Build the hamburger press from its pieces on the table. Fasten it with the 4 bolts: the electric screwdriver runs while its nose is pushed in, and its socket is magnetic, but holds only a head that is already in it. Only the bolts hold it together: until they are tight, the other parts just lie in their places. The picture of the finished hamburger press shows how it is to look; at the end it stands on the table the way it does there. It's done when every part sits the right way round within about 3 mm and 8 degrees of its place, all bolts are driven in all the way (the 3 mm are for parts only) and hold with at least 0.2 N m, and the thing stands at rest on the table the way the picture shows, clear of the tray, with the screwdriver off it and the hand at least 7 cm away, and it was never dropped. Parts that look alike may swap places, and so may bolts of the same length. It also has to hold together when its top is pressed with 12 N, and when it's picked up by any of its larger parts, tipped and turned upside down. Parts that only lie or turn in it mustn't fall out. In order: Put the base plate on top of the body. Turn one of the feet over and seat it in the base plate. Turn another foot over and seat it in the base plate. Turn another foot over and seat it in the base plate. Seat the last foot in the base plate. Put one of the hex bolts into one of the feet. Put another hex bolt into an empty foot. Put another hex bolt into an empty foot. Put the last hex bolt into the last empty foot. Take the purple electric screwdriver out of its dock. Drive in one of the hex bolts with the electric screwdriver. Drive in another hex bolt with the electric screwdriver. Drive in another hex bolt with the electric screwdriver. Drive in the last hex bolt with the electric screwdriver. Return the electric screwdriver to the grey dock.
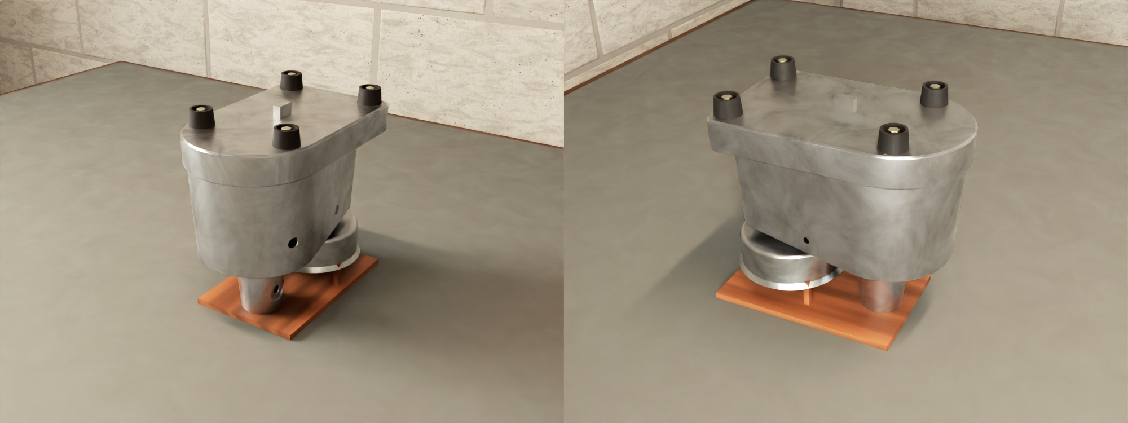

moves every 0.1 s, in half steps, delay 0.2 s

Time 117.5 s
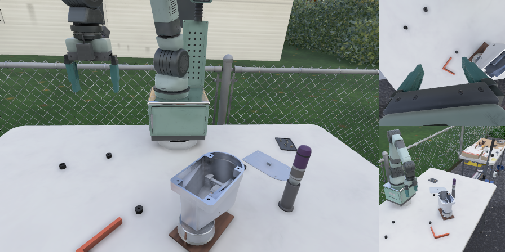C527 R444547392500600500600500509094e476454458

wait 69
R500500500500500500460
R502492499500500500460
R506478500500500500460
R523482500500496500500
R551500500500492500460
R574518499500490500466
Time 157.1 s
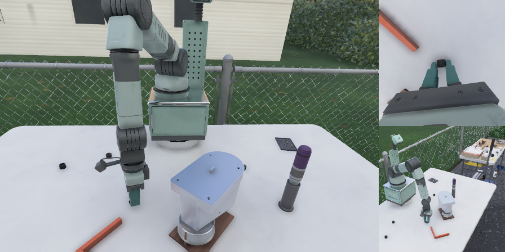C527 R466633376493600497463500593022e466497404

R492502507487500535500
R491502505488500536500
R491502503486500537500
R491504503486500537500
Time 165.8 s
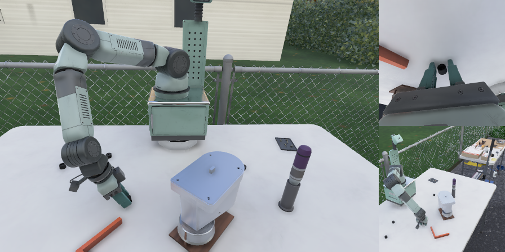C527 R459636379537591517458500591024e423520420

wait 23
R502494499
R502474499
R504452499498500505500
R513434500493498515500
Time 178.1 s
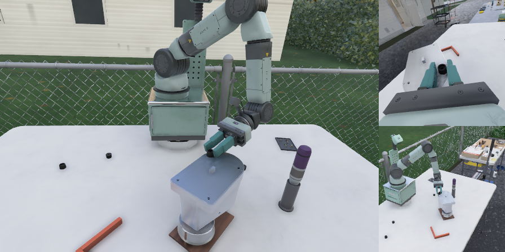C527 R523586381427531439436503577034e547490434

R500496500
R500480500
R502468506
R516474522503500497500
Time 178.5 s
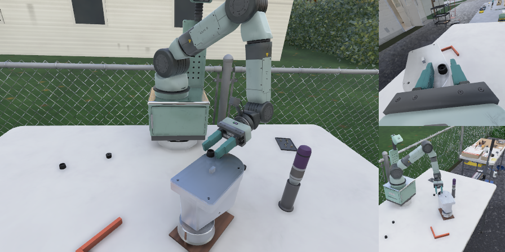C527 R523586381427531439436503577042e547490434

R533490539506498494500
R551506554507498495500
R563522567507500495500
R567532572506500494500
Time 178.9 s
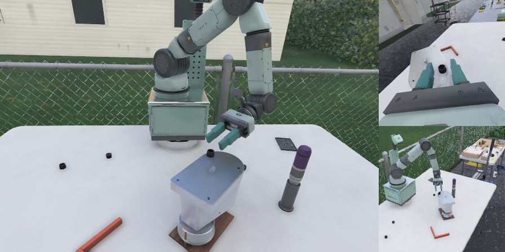C527 R527581386429534439436503577042e545485438

R567538573507500495500
R561542569505500496500
R561548567505500496500
R559556564505500496500
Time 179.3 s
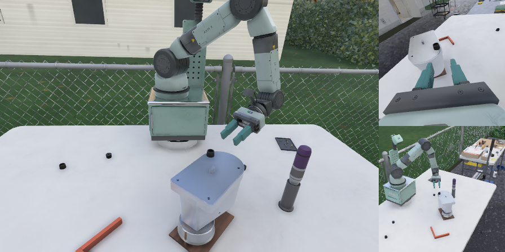C527 R541587401430540440436502576042e552488444

R554562559505500496500
R552570560506498494500
R547574553506498494500
R541584543505500496500
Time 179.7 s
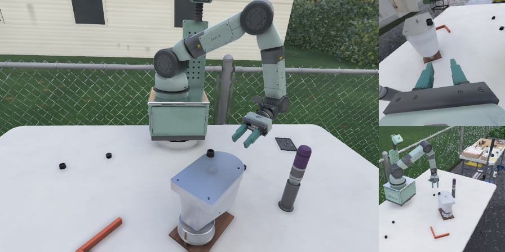C527 R554599416432544442435501576042e562499449

R532586531505500496500
R523578522
R512562510
R504544505501500497500
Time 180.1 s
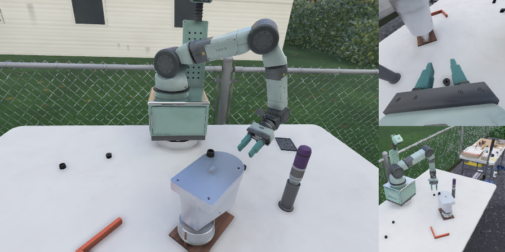C527 R563617426434548443435500576042e570514452

R501530502
R500514500
hold
hold
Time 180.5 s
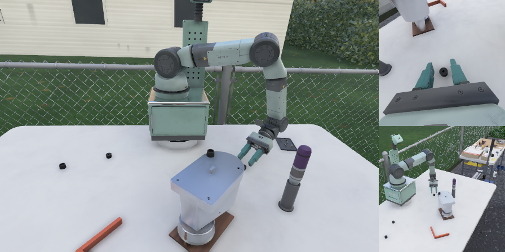C527 R565628427434550444435500576042e573523453

hold
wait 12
R500508500
R500520500
R500526500
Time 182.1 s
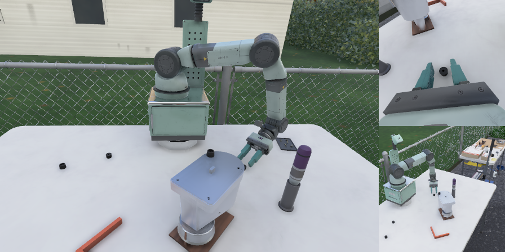C527 R565628427434550444435500576042e573524453

R500522500
R500516500
hold
hold
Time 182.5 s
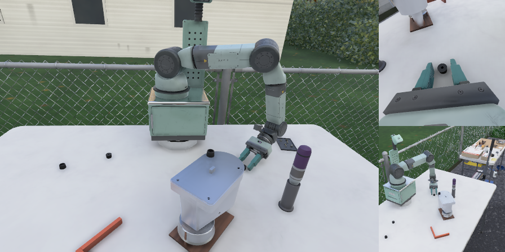C527 R565633427434550444435500576042e574528453

R500500500500500500460
R500500500500500500460
R500500500500500500460
R500500500500500500460
hold
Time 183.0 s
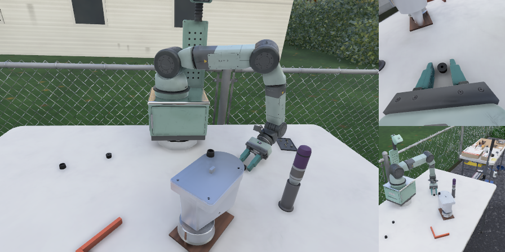C527 R565634427434550444435500576032e574529453

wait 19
R500498500502500499500
R500492500506500494500e490478484
R500486500512500487500
R499490498517500481500
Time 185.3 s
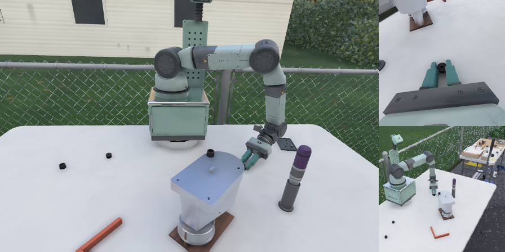C527 R565634427434550444435500576022e574528453

R497496499521500475500
R497498499524500472500
R498500501524500472500
R500500500524500472500
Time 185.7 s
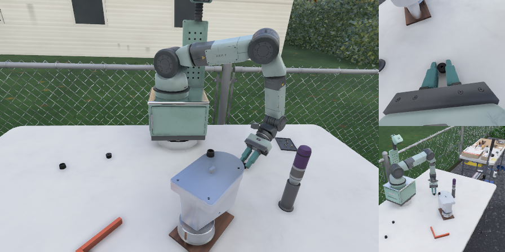C527 R565632427443565451435500576022e569518446

R499498498524500472500
R497498499524500472500
R497500499524500472500
R499500498524500472500
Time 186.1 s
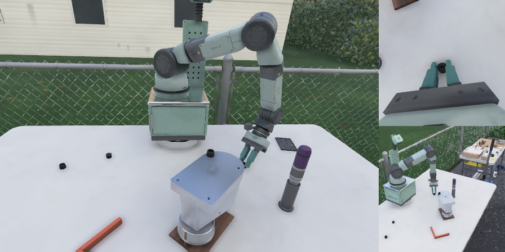C527 R564632427459584464435500576022e561506438

R499500498524500472500
R499498498526500471500
R499498498526500471500
R499498498524500472500
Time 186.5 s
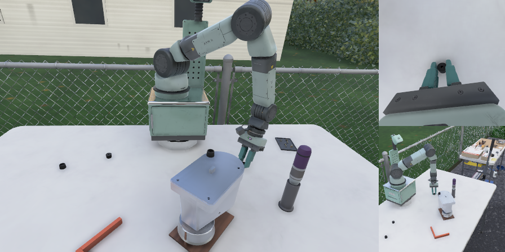C527 R564632426478596480435500576022e550499430

R498500501522500473500
R500502500525500474500
R499504498525500474500
R502504499524502472500
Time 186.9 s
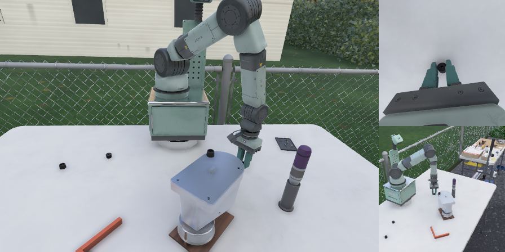C527 R564631426499600499435500576022e539495421

R501504502524500472500
R501506502522500473500
R501510502521500475500
R501514502512500485500
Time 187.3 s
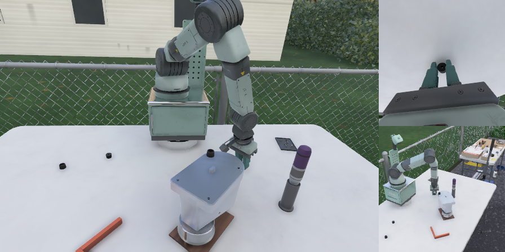C527 R564632426519597517435500576022e521501406

R500514500504500494500
R500510500
hold
hold
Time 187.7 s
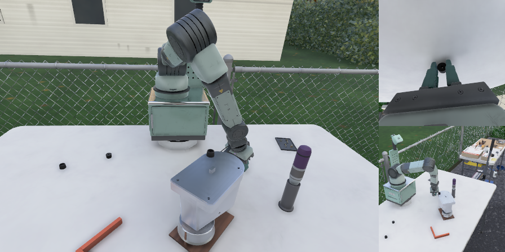C527 R564635427531591526435500576022e506511397

hold
hold
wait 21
R500500500500500500516
hold
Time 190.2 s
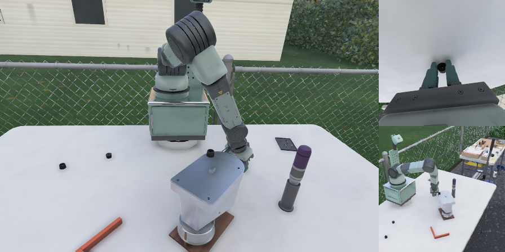C527 R564635427531591526435500576022e506512397

hold
hold
hold
R501498502493500509500
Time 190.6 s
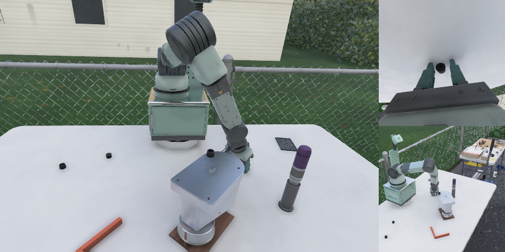C527 R564635427531591527435500576038e506512397

R503492501485500518500
R504490501480500522500
R505492502477500525500
R505492502478500527500e589464576
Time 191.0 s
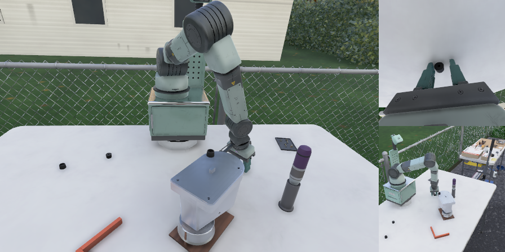C527 R564634427523595520435500576038e517505402

R503494503478500527500e563482556
R503496503477500525500
R505498502477498525500
R503498503477500525500
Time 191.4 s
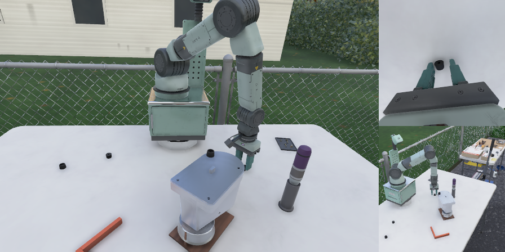C527 R565633428503600503435500576038e537497419

R503500503477500525500
R504502505477500525500
R504502505479500525500
R503504503482498521500
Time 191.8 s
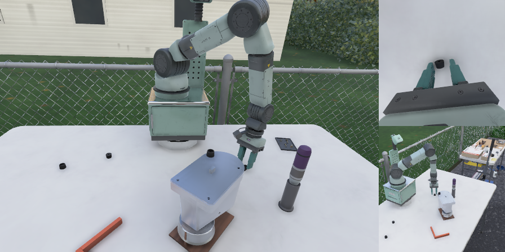C527 R566633428484598486434500576038e548497429

R501506504483498519500
R500504500490500512500
hold
hold
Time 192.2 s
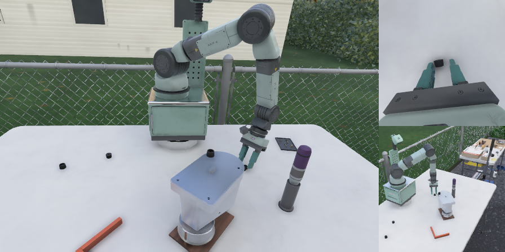C527 R567634429470592473434500575038e557502436

hold
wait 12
R503504497
R506508494
R504510494
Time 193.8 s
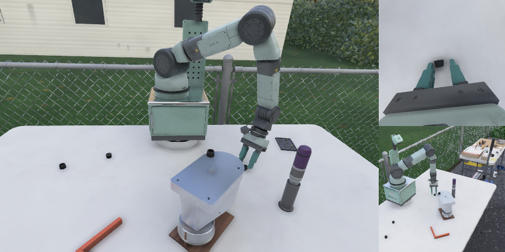C527 R567634429469591473434500575038e558503437

R503508497
hold
hold
R500500500500500500462
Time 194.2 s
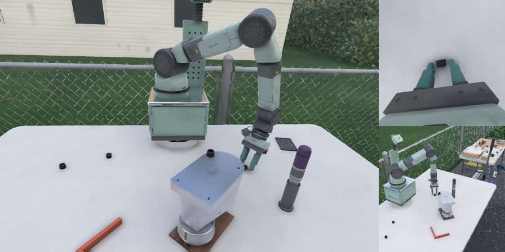C527 R568635428469591473434500575038e559505436

hold
hold
hold
hold
hold
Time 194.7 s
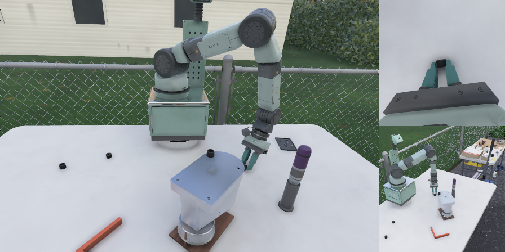C527 R568635428469591473434500575022e559505436

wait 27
R500488500
R500466500
R499440496501500497500
R498416490504500494500
R494404483509502490500
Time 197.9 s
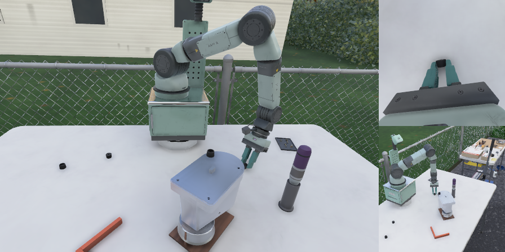C527 R568632428469591473434500575022e557502436

R489408474512504487500
R487412464517504483500
R490414455522504477500
R486422445522506473500
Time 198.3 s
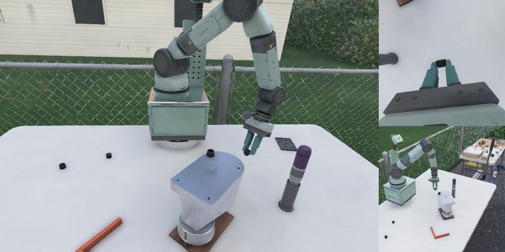C527 R566613424476595479435501576022e542485434

R479430437522506473500
R471440432522506473500
R468448429521506471500e371500456
R463454426521506471500
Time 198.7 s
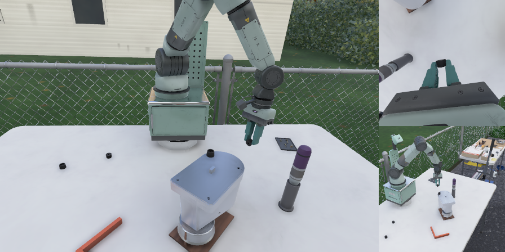C527 R563595412494600495438500579022e515473427

R453458423521506471500
R450466427521504471500
R447472424521506471500
R440476424521506471500
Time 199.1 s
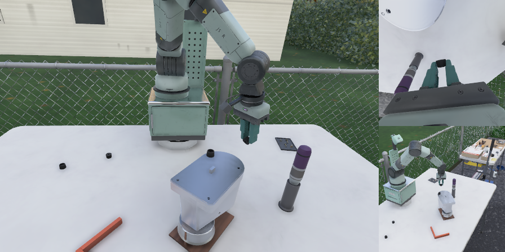C527 R554584396516598511442500581022e488476418

R437484432519504472500
R434488435519506470500
R432492437519506470500
R432496442519506470500
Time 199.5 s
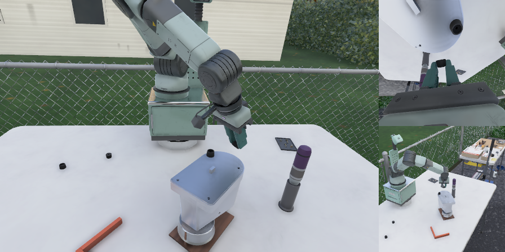C527 R541578380538589525445500583022e464488411

R430498447519506470500
R433502456519506470500
R432506461519504470500
R436506464519504470500
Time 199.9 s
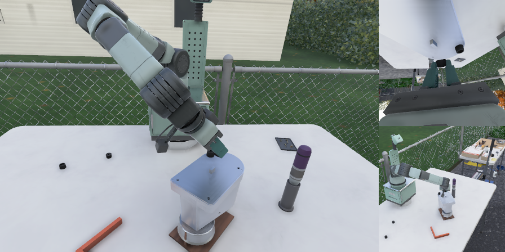C527 R526577367559573535449500586022e447505408

R443506467517506470500
R449510472516506469500
R450512474516506469500
R458516479514504474500
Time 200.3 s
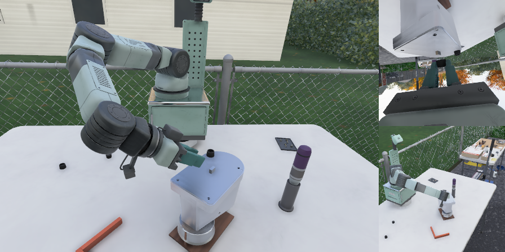C527 R512578359575552541452500588022e438522407

R469524486510504481500
R485526493507502489500
R495524498
R500516500
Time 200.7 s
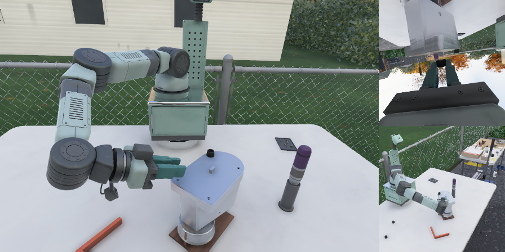C527 R503581354585532542456500590022e436538405

hold
hold
hold
hold
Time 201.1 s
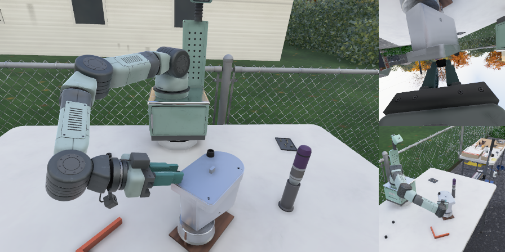C527 R502585354586530542456500590022e437541405

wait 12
R500504500
R500506500
R500506500
R500506500
hold
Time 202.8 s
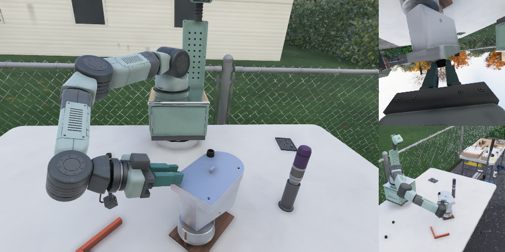C527 R502585354585530542456500590022e437541405

R500502500
hold
R500504500
hold
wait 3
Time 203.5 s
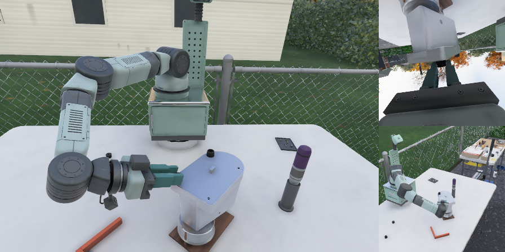C527 R502586354586529543456500590022e437542405

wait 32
R500504500498500501520
hold
R500502500
hold
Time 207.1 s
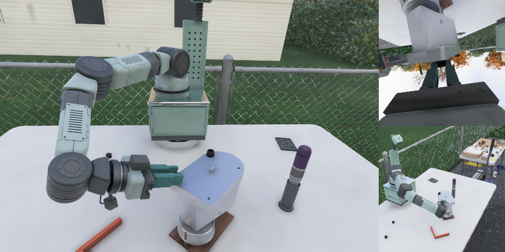C527 R502586354586530542456500590024e437542405

hold
R500486500
R499466503
R490462512499508503500
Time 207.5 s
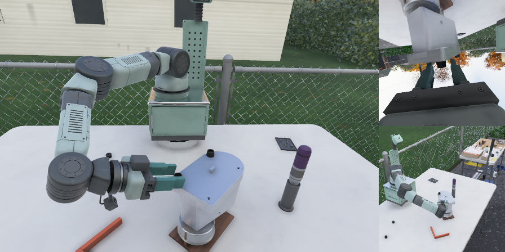C527 R502586354585530542456500590042e437542405

R476470528498518507500
R459486545498526507500
R447498558497532510500
R441512566497532510500
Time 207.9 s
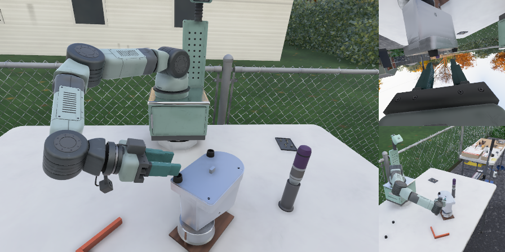C527 R499579358588533534464500593042e430534410

R435520573497530510500e424466613
R435526573499528509500
R434528575501526508500
R434532575501524508500
